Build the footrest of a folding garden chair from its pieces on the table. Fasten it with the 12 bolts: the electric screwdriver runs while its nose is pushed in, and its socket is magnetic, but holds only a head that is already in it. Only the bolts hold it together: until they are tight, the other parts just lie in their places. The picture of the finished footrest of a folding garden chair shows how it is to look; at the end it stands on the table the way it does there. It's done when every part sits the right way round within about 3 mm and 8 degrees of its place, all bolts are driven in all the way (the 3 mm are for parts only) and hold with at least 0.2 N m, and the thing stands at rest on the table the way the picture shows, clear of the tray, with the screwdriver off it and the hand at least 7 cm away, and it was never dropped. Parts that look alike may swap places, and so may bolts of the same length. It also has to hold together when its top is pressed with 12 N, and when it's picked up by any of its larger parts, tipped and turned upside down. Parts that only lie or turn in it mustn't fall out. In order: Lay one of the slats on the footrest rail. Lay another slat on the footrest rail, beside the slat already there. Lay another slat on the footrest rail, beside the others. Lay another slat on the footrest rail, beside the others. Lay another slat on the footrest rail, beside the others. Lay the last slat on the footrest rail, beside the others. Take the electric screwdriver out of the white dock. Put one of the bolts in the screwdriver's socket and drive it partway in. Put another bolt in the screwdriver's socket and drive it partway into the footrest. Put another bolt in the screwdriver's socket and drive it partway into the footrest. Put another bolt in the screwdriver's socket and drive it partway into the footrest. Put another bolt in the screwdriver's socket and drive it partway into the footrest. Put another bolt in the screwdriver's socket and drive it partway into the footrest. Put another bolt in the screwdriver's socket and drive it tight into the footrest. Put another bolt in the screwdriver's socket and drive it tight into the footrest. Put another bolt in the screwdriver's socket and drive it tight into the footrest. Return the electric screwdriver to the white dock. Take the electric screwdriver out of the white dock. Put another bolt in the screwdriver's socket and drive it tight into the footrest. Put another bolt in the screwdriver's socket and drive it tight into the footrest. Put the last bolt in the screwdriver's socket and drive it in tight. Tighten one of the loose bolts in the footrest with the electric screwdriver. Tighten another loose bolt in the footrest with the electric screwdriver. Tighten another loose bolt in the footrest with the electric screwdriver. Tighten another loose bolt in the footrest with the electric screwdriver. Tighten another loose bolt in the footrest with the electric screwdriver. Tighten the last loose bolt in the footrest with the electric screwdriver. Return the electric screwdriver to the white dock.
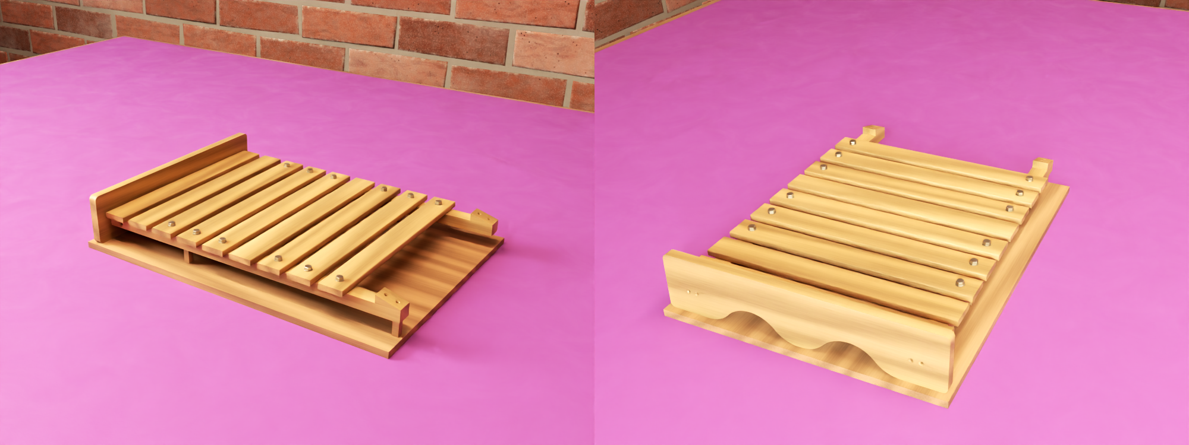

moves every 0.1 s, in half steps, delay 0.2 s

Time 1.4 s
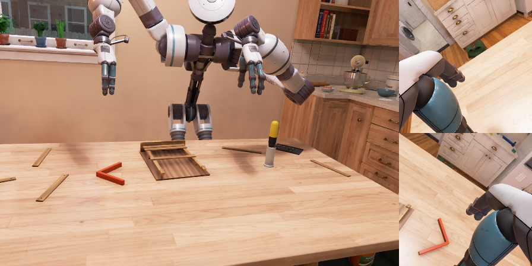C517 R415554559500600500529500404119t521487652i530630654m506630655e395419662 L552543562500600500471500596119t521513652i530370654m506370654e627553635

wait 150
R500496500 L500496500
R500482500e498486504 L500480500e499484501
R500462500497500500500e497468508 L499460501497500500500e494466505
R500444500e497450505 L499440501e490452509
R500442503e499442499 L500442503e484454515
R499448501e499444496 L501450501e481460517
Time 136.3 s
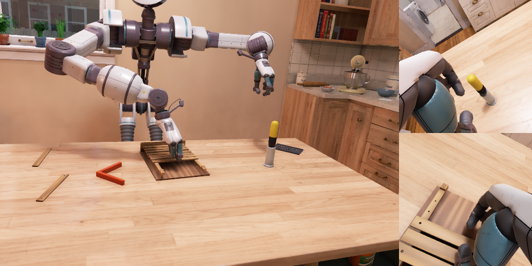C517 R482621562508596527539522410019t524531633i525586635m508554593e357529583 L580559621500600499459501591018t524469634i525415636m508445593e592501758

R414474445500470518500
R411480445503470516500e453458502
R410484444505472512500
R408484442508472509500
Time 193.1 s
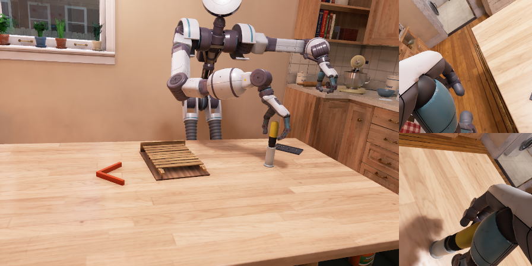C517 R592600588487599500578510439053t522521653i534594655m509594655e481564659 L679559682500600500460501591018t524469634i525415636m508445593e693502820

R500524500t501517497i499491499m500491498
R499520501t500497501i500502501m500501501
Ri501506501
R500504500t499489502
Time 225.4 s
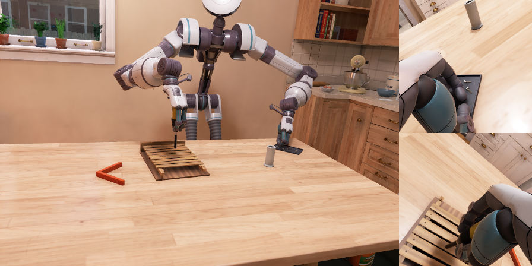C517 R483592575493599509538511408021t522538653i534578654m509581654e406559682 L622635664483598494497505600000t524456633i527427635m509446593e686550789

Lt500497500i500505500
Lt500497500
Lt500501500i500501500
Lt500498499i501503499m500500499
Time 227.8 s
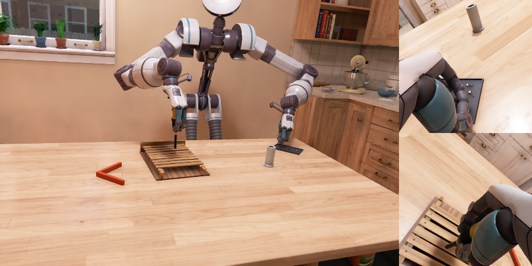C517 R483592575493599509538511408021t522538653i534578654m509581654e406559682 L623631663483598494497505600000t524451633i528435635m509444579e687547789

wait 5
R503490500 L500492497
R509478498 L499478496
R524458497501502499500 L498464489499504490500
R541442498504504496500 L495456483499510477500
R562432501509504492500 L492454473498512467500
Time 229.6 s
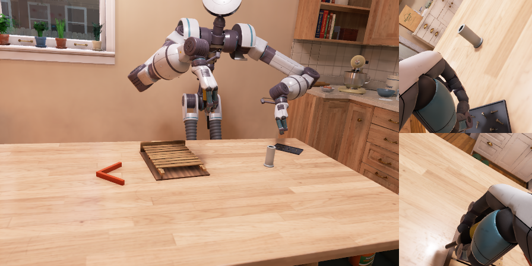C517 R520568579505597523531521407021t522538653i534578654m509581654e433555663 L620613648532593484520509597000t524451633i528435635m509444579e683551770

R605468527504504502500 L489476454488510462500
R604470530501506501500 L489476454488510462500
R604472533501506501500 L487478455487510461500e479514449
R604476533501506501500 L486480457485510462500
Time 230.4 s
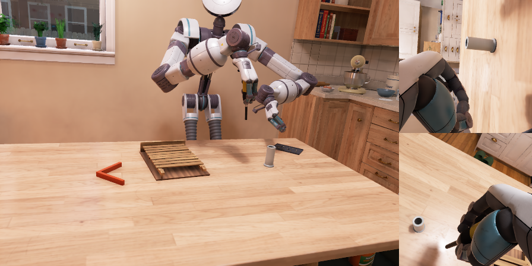C517 R563558591504596527523526406021t522538653i534578654m509581654e466551653 L617603629570561463538512592000t524450633i528435635m509444579e673558750

R606488535495508507500 L489486464479506465500
R605490537493508507500e587472495 L488488465479506465500e478514472
R605492540491510508500e567450488 L488490468478506466500
R604496544488510508500e555426481 L486488469475506466500
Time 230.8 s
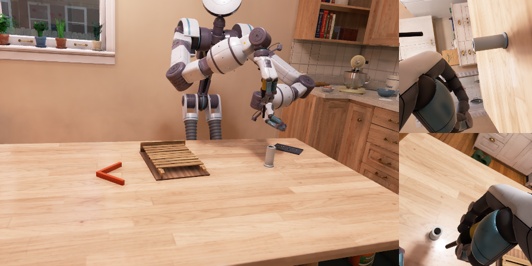C517 R584556597501597525517524404021t522538653i534578654m509581654e484548651 L615600621580537453545514588000t524450633i528435635m509444579e668562745

R602498546485512508500e556412479 L483486469476506467500
R596506548485512508500e556412485 L482484473480506475500
R585512550485512508500e553414490 L484480479488504484500
R562516546490508504500m499485493e540430494 L488486489
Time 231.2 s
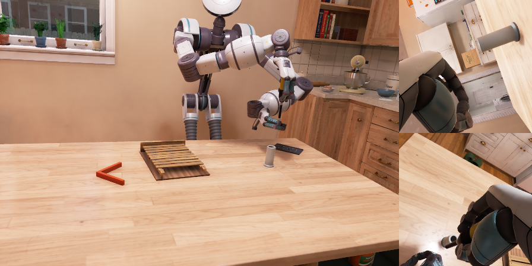C517 R605557605496599516508516402021t522538653i534578654m509581654e497532648 L612596615584511446552517584000t524450633i528435635m509444579e663565740

R536516535494504500500e521460497 L493492495
R513512518
hold
Rm499486494
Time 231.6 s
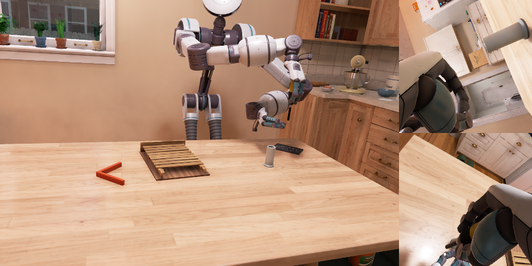C517 R614561612494599511504511401021t522538653i534578654m509580654e502522647 L611594613583508445553517583000t524450633i528435635m509444579e662565738

R500498500
hold
hold
hold
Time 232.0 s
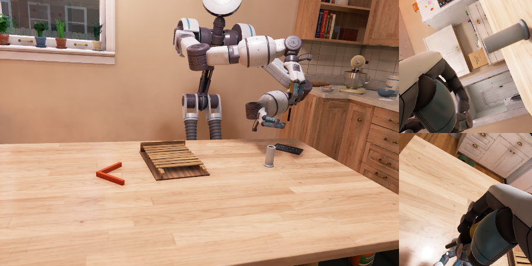C517 R614561612495599512504512401021t522538653i534578654m509580654e502523647 L611594613583508445553517583000t524450633i528435635m509444579e662565738

hold
Lt501496498
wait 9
R494500502500506500500e499494499
R490504506500514500500t501524492e497490497
R485508508500520500500e497482497
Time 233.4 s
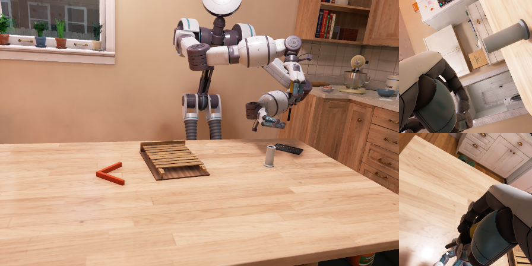C517 R614561612495599512504512401021t522538653i534578654m509580654e502523647 L611594613583508445553517583000t524450633i528435635m509444579e662565738

R485510508501526501500e502474496
R488508505501528501500e507466496 L500498500
R494508502500530500500e514464498
R497504500500528500500e516466499
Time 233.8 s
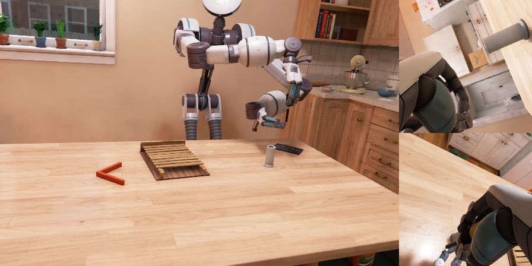C517 R611563614497599513488512401021t522538653i534578654m509580654e502518646 L610594613583508445553517583000t524450633i528435635m509444579e662565738

R499502499499524501500e515472502 L500498500
R499506501501518501500e515482502
R500502500500512500500e510480502
R499500499500508500500e506480500
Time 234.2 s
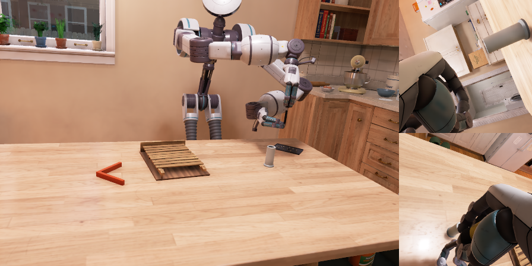C517 R611565614499599513470512405021t522538653i534578654m509580654e505513646 L610594613583508445553517583000t524450633i528435635m509444579e662565738

R497502500500506500500e504480499
R497502500500506500500
R499500499
R499500499500502500500
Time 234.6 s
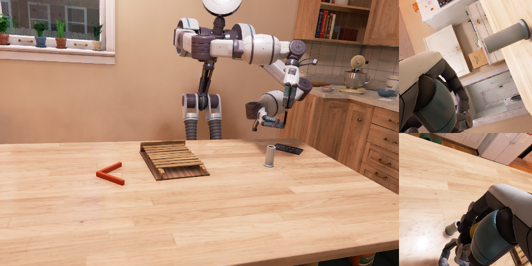C517 R610566614500599513465512407021t522538653i534578654m509580654e506510646 L610594613583508445553517583000t524450633i528435635m509444579e662565738

R499502499500502500500
R499504499
R499504499
R497504500i498491497
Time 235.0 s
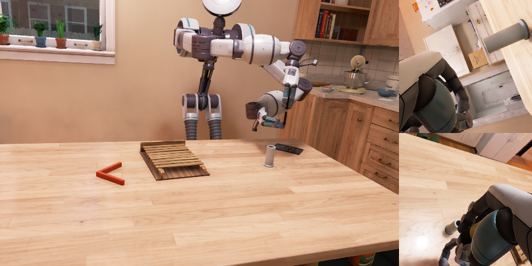C517 R610566614500599513463512408021t522538653i534578654m509580654e506510646 L610594613583508445553517583000t524450633i528435635m509444579e662565738

R497502500
Lm500500501
Lt500497498i500503499m500500502
hold
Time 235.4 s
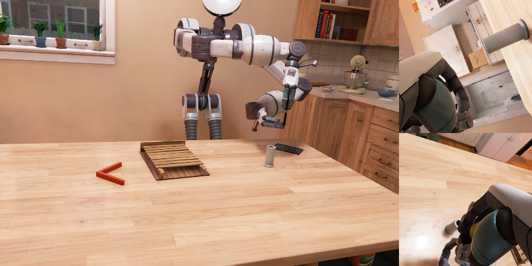C517 R610567613500599513463512408021t522538653i533578654m509580654e505511646 L610594613583508445553517583000t525450633i528435636m509444579e662565738

Lm500501502
hold
hold
R499504499 Lm500500501
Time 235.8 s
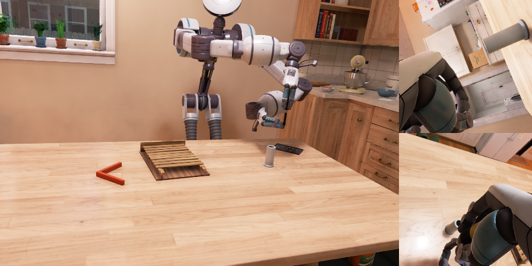C517 R610567613500599513463512408021t522538653i533578654m509580654e505511646 L610594613583508445553517583000t525450633i528434636m509445581e662565738

R499508499
R499510499t501524492
Li501503498
R499506501
R499506501
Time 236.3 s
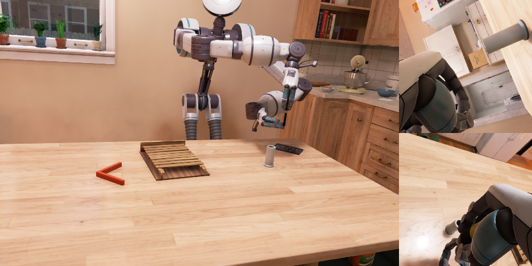C517 R610568613500599513463513408021t522538653i533578654m509580654e505511646 L610594613583508445553517583000t526450633i528434636m509445582e662565738

Lt498497499
hold
hold
Rt500524492
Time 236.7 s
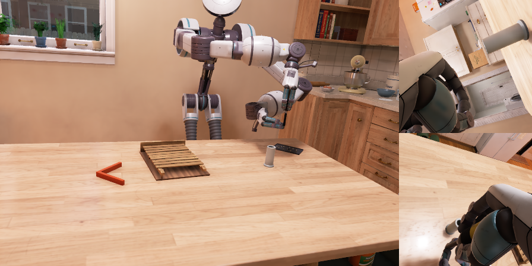C517 R610568613501599513463513408021t522538653i533578654m509580654e505511646 L610594613583508445553517583000t526450633i528434636m509445582e662565738

R499500499i499491498
R499498499
R500496500
R499498501
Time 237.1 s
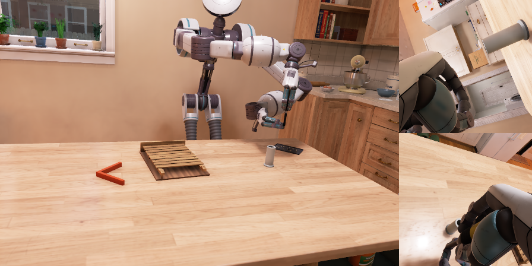C517 R610568613501599513463513408021t522538653i533578654m509580654e505511646 L610594613583507445553517583000t526450633i528434636m509445582e662565738

hold
Li500504498
Lm500500499
hold
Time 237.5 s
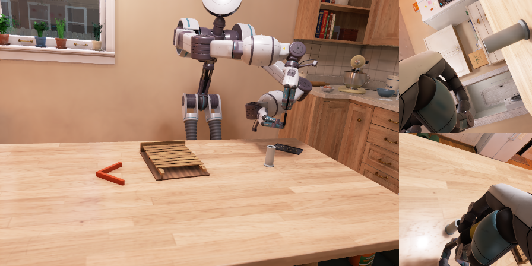C517 R610567613501599513463513408021t522538653i534578655m509580654e505511646 L610594613583508445553518583000t526450633i528434636m509445582e662565738

hold
Rm500486494 Lm500500501
Lt498497499
R500500500
R500498500
R501496501499490501500
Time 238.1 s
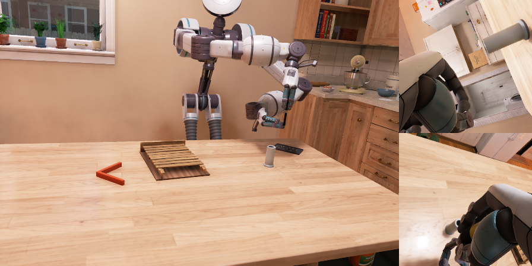C517 R610567613500599513463513408021t522538653i534578655m509580654e505511646 L610594613583508445553517583000t526450633i528434636m509445582e662565738

R501496501499476501500e485486495
R499496501499464501500i498491497
R499496501500460500500
R499500501500460500500 Lt499498499
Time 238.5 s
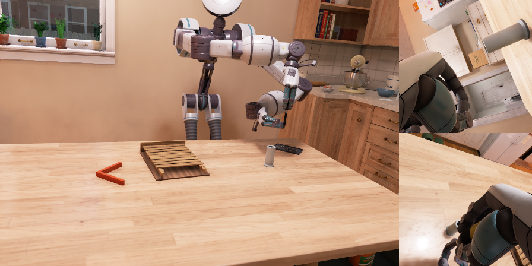C517 R610567613498599513473512405021t522538653i534578655m509580654e502509645 L611594613583508445553517583000t525450633i528434636m509445582e662565738

R500500503500460500500 Li501504497
R500500503500470500500
R499502501500484500500t501524492
R500506500
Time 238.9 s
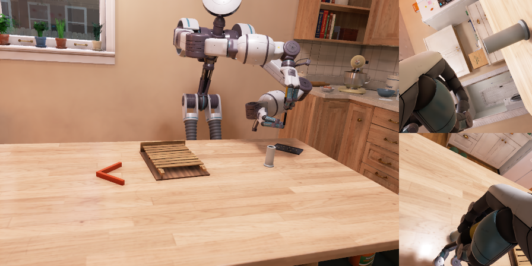C517 R610567614495599512500512401021t522538653i533578654m509580654e496509644 L610594613583508445553517583000t524449633i528434636m509445582e662565738

R500508500e500498500
R500508500
R499506501
R499508501
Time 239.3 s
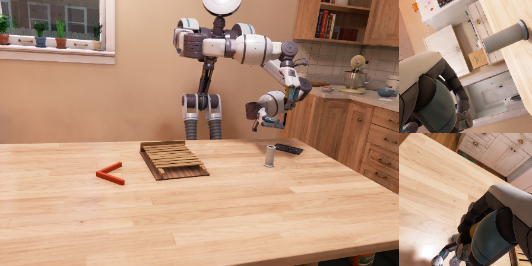C517 R610567613495599512504512401021t522538653i533578654m509580654e496509644 L610594613583508445553517583000t525449633i528434636m509445582e662565738

hold
hold
hold
hold
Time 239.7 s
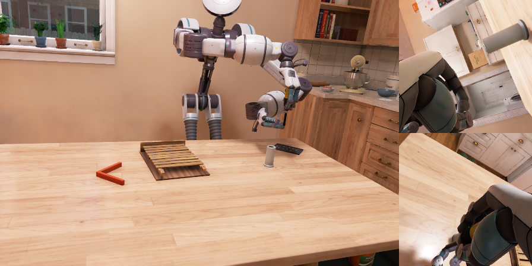C517 R610568613495599512504512401021t522538653i533578654m509580654e496509644 L610594613583508445553517583000t525449633i528434635m509445582e662565738

R500504503
R500502503
R500500503
R499498501
R499498501
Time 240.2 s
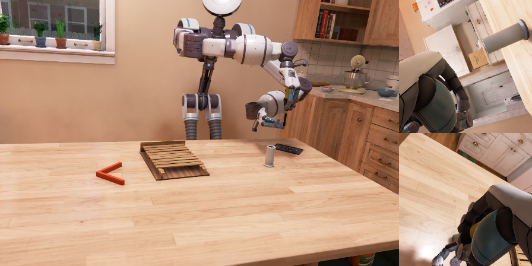C517 R610568613495599512504512401021t522538653i533578654m509580654e496509644 L610594613583508445553517583000t525449633i528434635m509445582e662565738

hold
hold
R500500500
hold
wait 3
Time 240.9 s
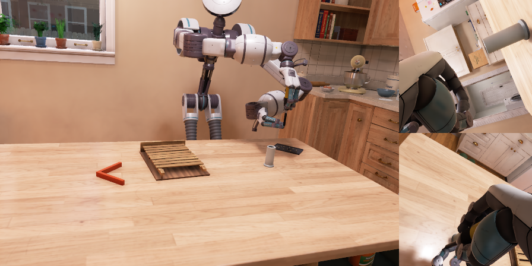C517 R610567613495599512504512401021t522538653i533578654m509580654e496509644 L610594613583508445553517583000t525449633i528434635m509445582e662565738

hold
Lt498499499i500503498
L500500500
L500502500t498500500i500502499m500500501
L500504500t499500500m500500502
L500510500m500500503
L499514501
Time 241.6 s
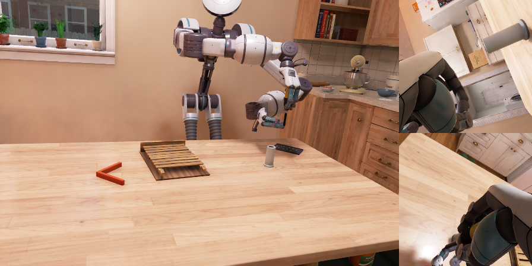C517 R610567613495599512504512401021t522538653i533578654m509580654e496509644 L610594613583508445553517583000t524450633i528434635m509445583e662565738

L497518503t500499500m500500502
L494518505
L485516510m500500502
L481514512
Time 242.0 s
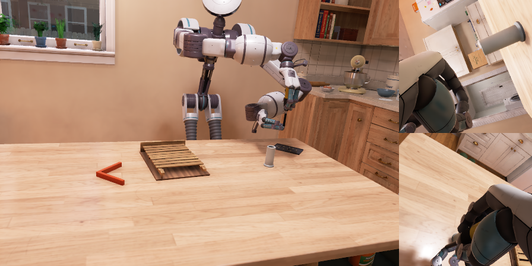C517 R610568613495599512504512401021t522538653i533578654m509580654e496509644 L610597613583508445553517583000t524450633i528435635m509445585e661567739

L485510508
hold
hold
hold
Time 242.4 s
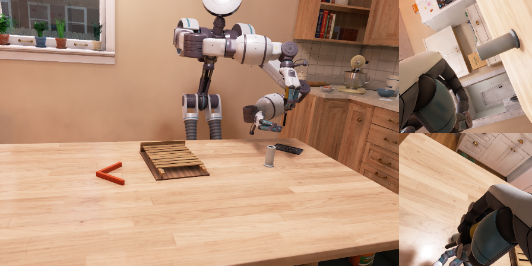C517 R610568613494599512504512401021t522538653i533578654m509580654e496509644 L607599615583508445553517583000t524450633i528435635m509445587e660568739

hold
hold
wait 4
Lm500500501
hold
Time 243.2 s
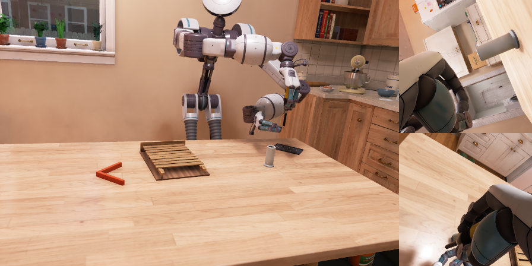C517 R610568613494599512504512401021t522538653i533578654m509580654e496509644 L607599615583508445553517583000t524450633i528435635m509445587e660568739

hold
hold
hold
hold
hold
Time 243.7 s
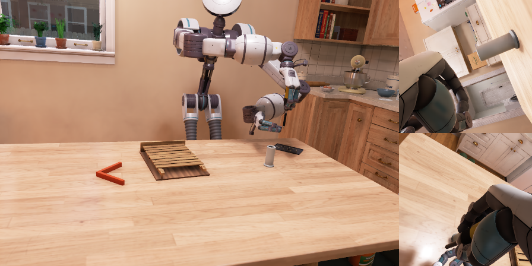C517 R610568613494599512504512401021t522538653i533578654m509580654e496509644 L607599615583508445553517583000t524450633i528435635m509445588e660568739

hold
hold
hold
hold
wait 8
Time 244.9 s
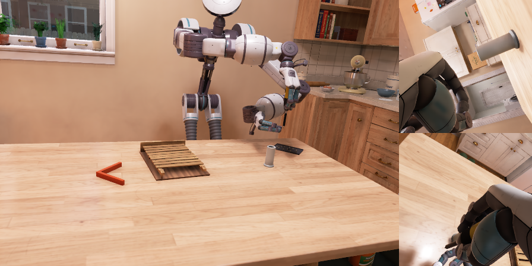C517 R610568613494599512504512401021t522538653i533578654m509580654e496509644 L607599615583508445553517583000t524450633i528435635m509445588e660568739

hold
R497494497
R491486490
R477476475501500499500 L503500503
R457470458506496498500 L509504508503498497500
R434472444509492495500e428488489 L512508511513496494500
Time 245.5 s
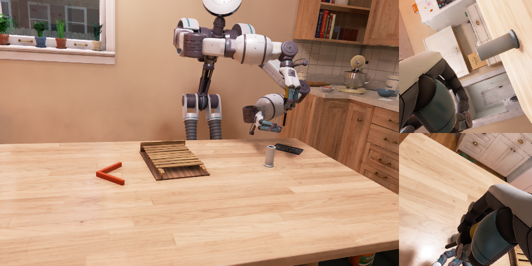C517 R609566612494599512504512401021t522538653i533578654m509580654e494508644 L608599615583508445553517583000t524450633i528435635m509445588e660568739

R414478437510488494500 L511508509523492490500
R403488436510488494500 L508504506531490486500e501482477
R399498440510488494500i499492498 L505506506535488485500
R400504442507490493500e402508501 L507504507535488485500
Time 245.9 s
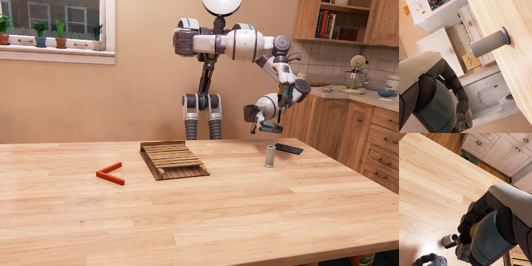C517 R595562602497598517510517402021t522538653i533578654m509580654e478508642 L610601617586509449551506586000t524450633i528435635m509445588e661566738

R403506445506490495500 L505506509536490487500
R404504446503492495500i498491497 L506504510536492487500
R404508449502492496500e417510509 L504506510538492488500
R402512450502492496500t502524492 L506506510538492488500
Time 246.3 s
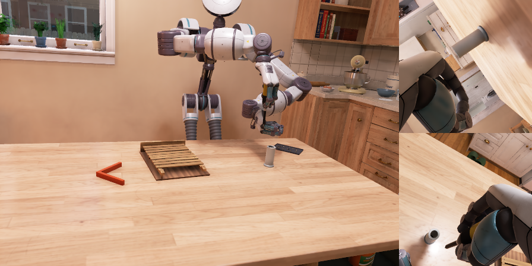C517 R575563590499598522518522404021t522538653i534578655m509580654e459510643 L612602618590510457544479587000t524450633i528435635m509445588e660563733

R402514450502494496500e425506515 L505506509538492488500e490482471
R401516449500494497500 L508504509536494489500
R402514450499494499500 L506506510537496491500
R401520452499494499500e437510519 L509508513539496492500
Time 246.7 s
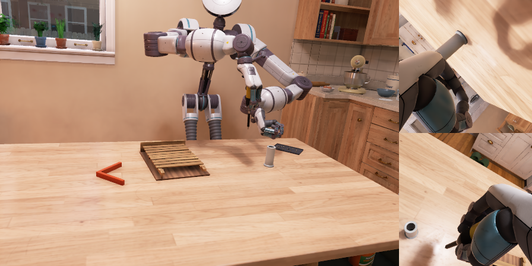C517 R556565581501597523524522405021t522538653i533578654m509580654e443512646 L613603621593511464537453580000t524450633i528435635m509445588e658560728

R401520452499496499500 L508506512539496492500
R401520452499496499500t501524492 L508506512539496492500
R402524453497494500500e446508521 L506508513539498495500
R404524452494494500500 L506506513539500495500
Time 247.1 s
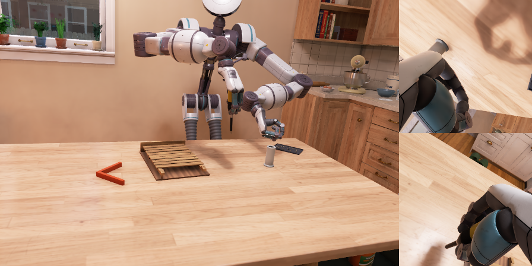C517 R535570571501597522528521406021t522538653i533578654m509580654e431514651 L615605623594514469532431566000t524450633i528435635m509445588e657557723

R406524452494496500500 L508506515540500497500
R406526455496496501500 L508506515538500498500e494482478
R405524456494496502500e461504519 L509506513540502499500
R405526459494496502500 L509508513538502501500
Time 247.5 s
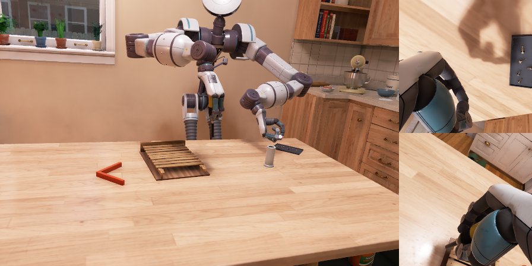C517 R516575562500598520531519407021t522538653i533578654m509580654e422516655 L616607627595518472529415544000t524450633i528435635m509445588e655555720

R406528460493496504500 L509506513540502502500
R409534463491494505500 L508506515538504504500
R407540462490494506500e472508517 L509506516539506505500
R410546465491496508500 L509508516538506506500
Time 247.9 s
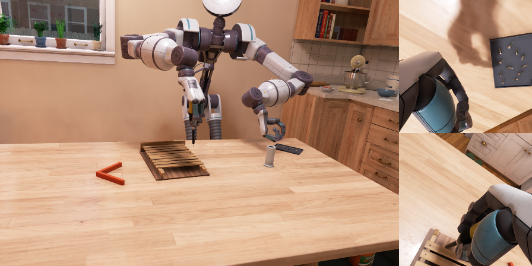C517 R497581553497599516534516407021t522538653i533578654m509580654e416518659 L618609630594525476529406519000t524450633i528435635m509445588e655552717

R420550467491496508500 L510506515536506508500
R435550472493496507500 L510508515536506511500
R459540481496498504500 L510508515538506512500
R481524490 L510508515536508513500
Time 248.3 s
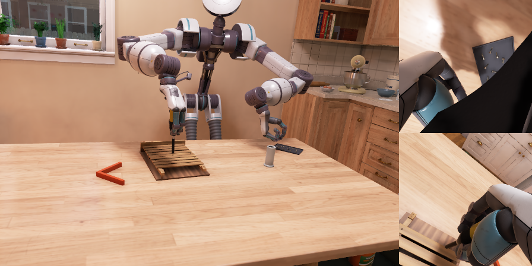C517 R479591546492599510536512408021t522538653i533578654m509580654e412521661 L619611633591535478534406492000t524450633i528435635m509445588e654551716

L510508515535508515500
L510508515533508516500e502486493
R501496501499500501500 L509508513533510519500e505472488
R500498500 L509508513531510520500e508464488
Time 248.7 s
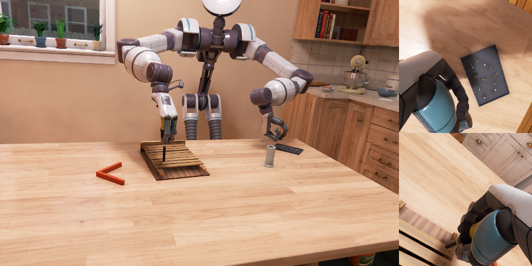C517 R475596544491599509537512408021t522538653i533578654m509580654e412523661 L621613636586548483541415467000t524450633i528435635m509445588e654549715

L509508513531510523500e509462489
Ri499492498 L511508512530510524500e509470492
L511508512527510527500
L510510515525510528500
